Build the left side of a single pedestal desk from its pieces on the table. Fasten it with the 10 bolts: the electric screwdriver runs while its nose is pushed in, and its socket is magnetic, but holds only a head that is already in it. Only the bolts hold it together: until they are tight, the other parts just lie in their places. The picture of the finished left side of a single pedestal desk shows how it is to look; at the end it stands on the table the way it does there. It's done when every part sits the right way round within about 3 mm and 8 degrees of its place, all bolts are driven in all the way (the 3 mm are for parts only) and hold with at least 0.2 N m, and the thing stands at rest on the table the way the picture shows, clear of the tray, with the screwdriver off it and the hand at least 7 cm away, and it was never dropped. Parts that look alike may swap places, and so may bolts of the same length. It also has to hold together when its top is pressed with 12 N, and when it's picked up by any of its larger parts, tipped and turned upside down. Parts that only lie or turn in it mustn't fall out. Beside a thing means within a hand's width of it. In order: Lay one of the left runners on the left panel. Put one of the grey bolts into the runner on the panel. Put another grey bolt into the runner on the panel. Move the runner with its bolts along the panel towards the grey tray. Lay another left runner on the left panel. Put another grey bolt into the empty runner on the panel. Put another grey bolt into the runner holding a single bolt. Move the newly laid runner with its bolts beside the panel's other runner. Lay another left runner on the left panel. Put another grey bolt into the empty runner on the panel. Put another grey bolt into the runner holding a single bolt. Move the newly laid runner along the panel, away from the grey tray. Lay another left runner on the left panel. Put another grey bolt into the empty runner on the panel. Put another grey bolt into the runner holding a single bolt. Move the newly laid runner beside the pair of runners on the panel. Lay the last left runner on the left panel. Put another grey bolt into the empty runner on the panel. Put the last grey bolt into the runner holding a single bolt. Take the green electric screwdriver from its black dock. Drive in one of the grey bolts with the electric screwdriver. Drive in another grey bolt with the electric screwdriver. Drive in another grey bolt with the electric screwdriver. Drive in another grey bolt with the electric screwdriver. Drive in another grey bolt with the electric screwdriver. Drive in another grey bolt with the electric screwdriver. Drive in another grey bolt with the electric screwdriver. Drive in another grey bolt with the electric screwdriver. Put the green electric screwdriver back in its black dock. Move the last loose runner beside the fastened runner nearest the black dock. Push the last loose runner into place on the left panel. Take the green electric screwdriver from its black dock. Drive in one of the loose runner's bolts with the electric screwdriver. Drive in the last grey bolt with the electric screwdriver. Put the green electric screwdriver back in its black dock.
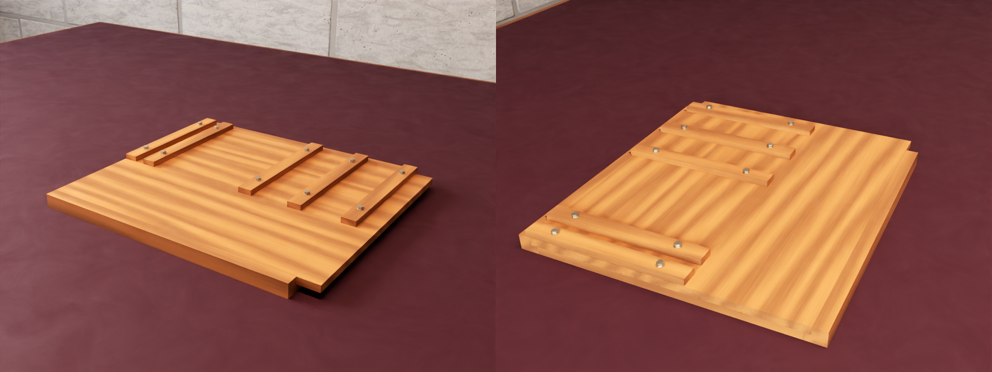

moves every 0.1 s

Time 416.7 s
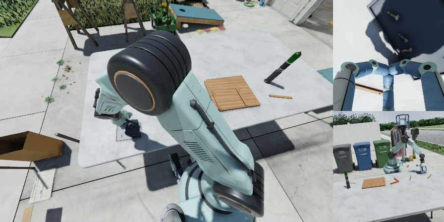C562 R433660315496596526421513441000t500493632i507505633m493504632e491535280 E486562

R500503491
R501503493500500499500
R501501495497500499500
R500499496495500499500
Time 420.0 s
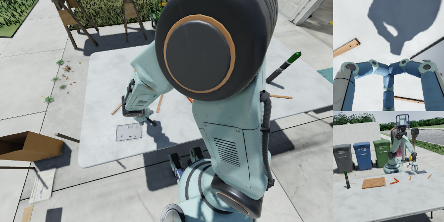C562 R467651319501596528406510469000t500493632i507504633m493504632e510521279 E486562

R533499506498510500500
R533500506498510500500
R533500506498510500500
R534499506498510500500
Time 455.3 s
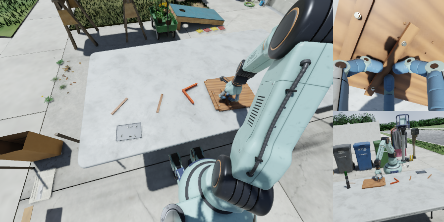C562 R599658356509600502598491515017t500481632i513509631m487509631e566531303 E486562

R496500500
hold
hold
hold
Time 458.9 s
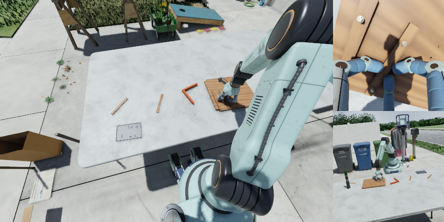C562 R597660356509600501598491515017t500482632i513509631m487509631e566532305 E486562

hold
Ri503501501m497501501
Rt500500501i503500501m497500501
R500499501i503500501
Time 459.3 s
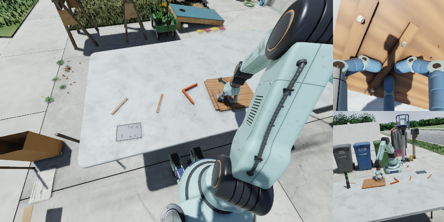C562 R597660356509600501598491515023t500479632i516510632m484510632e566532305 E486562

R500498501
R500495500
R500491499t500494500i505503501m494503501
R500481499t500493500i507504501m493504501
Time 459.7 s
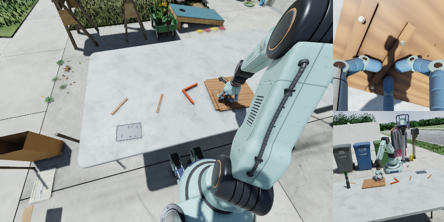C562 R597658356509600502598491515027t500478633i519511632m482511632e565531304 E486562

R500474500i506503500
R500482500
hold
hold
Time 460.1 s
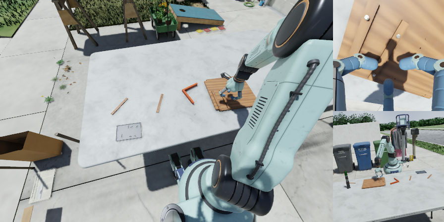C562 R598650356509600502598491515039t500472633i524514633m476514633e564527300 E486562

hold
hold
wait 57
R499500500
R494499500500499500500
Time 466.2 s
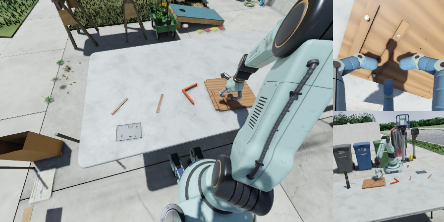C562 R597651356509600501598491515040t500472633i524514632m476514633e564527300 E486562

R486498499
R474497496500497501500
R463496495500496501500
R454495494499495501500
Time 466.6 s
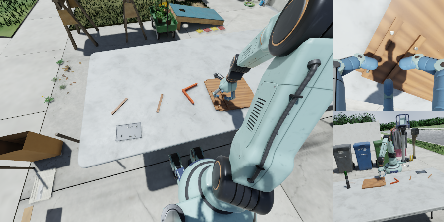C562 R584649354508600502598491520040t500472633i524514632m476514633e558524298 E486562

R448494493499494501500t500498500i502501500m498501500
R446494493499494502500
R445494493499494502500i501501500
R445494493499494502500
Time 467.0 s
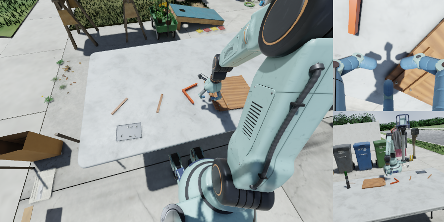C562 R560646351507600501595493530043t500470633i526515633m474515633e549520293 E486562

R445495493499494502500
R446495493499494502500
R446496493499494503500
R445495492499494503500
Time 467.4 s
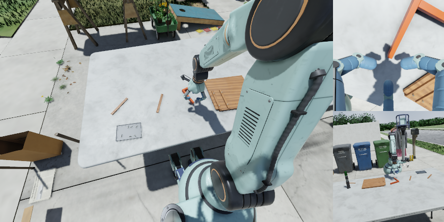C562 R536644348504600501592495538044t500470633i526515633m474515633e541518289 E486562

R446495492499494502500
R446494493499494502500
R446494494499494502500
R445494495500494503500
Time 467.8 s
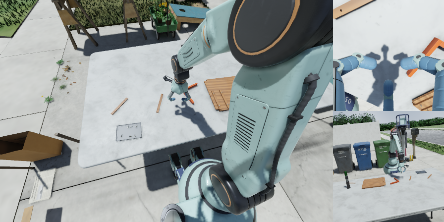C562 R512642345503600501588497547044t500470633i526515633m474515633e534518287 E486562

R446495495500494503500
R451495494499494502500
R459495495499495502500
R471496496500497502500
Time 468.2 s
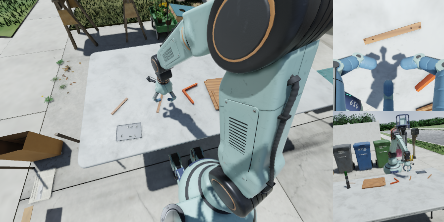C562 R492639342500600500584499554044t500470633i526515633m474515633e527519287 E486562

R481498498500498501500
R491500499
hold
hold
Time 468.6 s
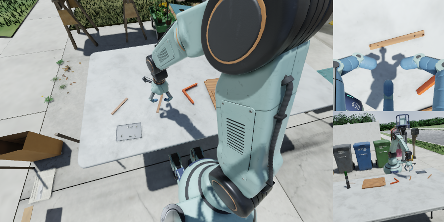C562 R488639342500600500584500555044t500470633i526515633m474515633e525520287 E486562

hold
hold
hold
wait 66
R499502499500498500500
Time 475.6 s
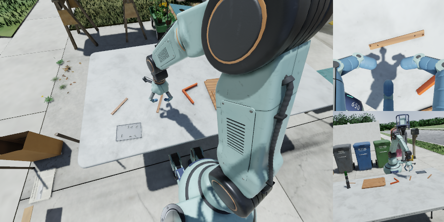C562 R488639342500600500583500555044t500470633i526515633m474515633e525520287 E486562

R498506496500493500500
R496512493500485500500t500502500i499499500m502499499
R493520489500477500500t500505499i495497498m506497498
R491527484500470500500t500509497i490494495m511494495
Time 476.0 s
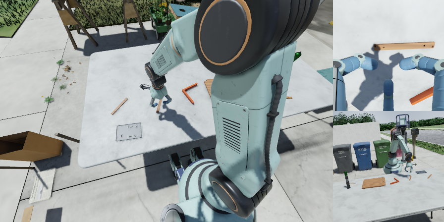C562 R486646338500600500565500576036t500474632i523513632m478513632e523521288 E486562

R490530483500467501500t500513494i484491490m516491490
R490530483500468501500t500511495i486492492m514492492
R492527486500473500500t500508497i490494496m510494495
R495523489500481500500t500493505i509505508m491505508
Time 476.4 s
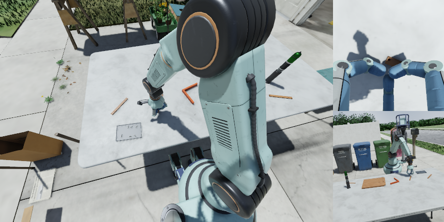C562 R482659331500600500526500597005t500486627i509505624m492504624e517526292 E486562

R497517494500490501500m488507509
R499512498500496501500
R500507499500499500500
R501504499
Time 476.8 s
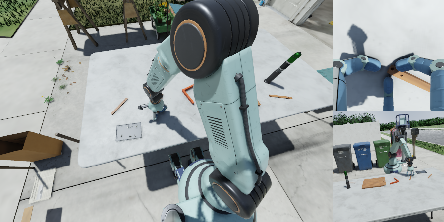C562 R482663330500600500520501598029t500477632i520511632m481511632e515529294 E486562

hold
hold
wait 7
Rt500505500i496498500m504498500
hold
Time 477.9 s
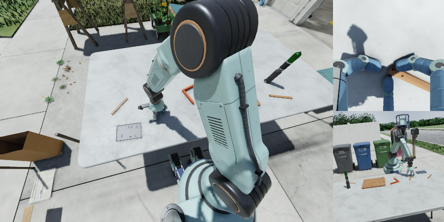C562 R482664330499600500520501598026t500480632i518510632m482511633e515529294 E486562

R500501500t500505500i496498500m504498500
Rt500504500i496498500m504497500
R499501500i496498500m504498500
Rt500500499i498499499m502499499
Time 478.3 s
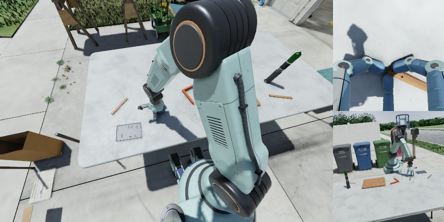C562 R482664330499600500520501598016t500484632i514508633m485508633e515529294 E486562

Rt500501499i497498498m503498498
Rt500501499i497498498
Ri496498498m504498498
Ri496499498m504499498
Rt500501500
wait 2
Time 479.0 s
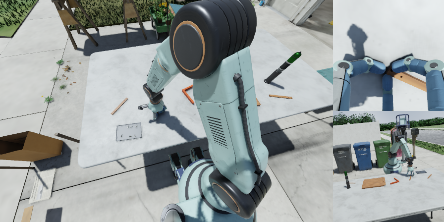C562 R482664330499600500520501598015t500486631i514507632m486507632e515529294 E486562

hold
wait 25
R500495500
R500488500
R500480500
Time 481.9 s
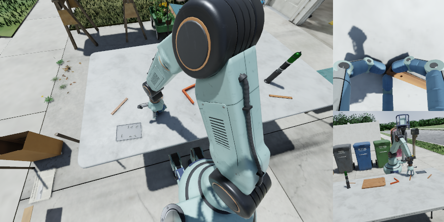C562 R482660330499600500520500598014t500486631i514507632m486507632e516528293 E486562

R501473500
R500467500
R500463500
R500462500
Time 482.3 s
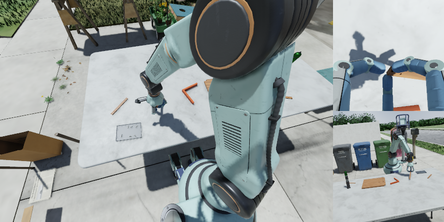C562 R482645330499600500520500598014t500486631i514507632m486507632e521521286 E486562

R500462500
R502464501
R505465503
R512468508
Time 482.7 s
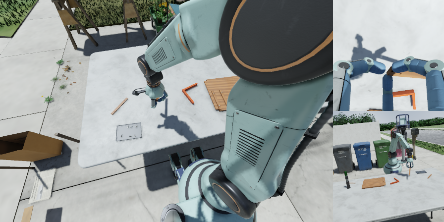C562 R483629331499600500520500598014t500486631i514507632m486507632e528515278 E486562

R518471513500499500500
R522474516501501500500
R524478516502504500500
R526485517504509501500
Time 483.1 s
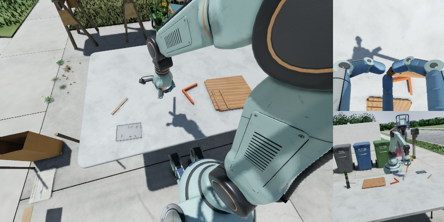C562 R493619338498600502524498597014t500486631i514507632m486507632e534511274 E486562

R529493520506515501500
R531498521507519502500
R531500521508520503500
R531500521509521503500
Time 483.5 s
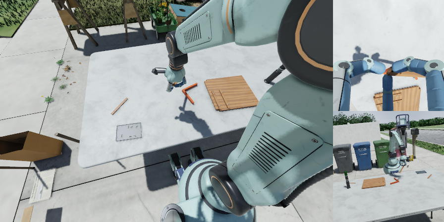C562 R507618348496599514551490585014t500486631i514507632m486507632e538510271 E486562

R531500521509520504500
R532500520509520505500
R533500521509520506500
R532500520508519506500
